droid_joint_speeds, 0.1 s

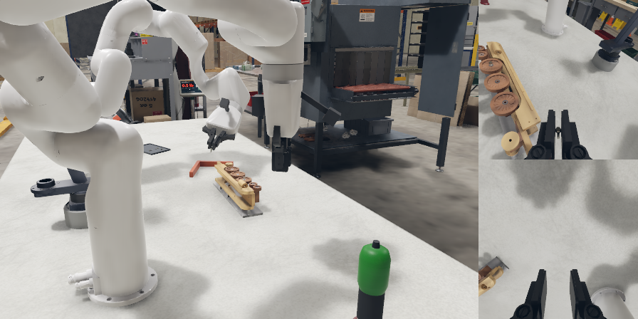R joints 40 -37 -36 145 -23 68 55, 379 -340 979, 1 0 -100, -60 -80 0, 26. L joints -17 24 19 120 39 88 -133, 392 155 893, -60 -69 -42, -80 55 24, 6. Camera 37 -1019 1201, 34 90 -29, 94 -35 -1

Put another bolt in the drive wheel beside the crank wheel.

[0.00, 0.00, 0.00, 0.00, 0.00, 0.00, 0.00, 0.71, 0.15, 0.54, 0.26, -0.41, 0.32, -0.01, -0.25, 0.93]
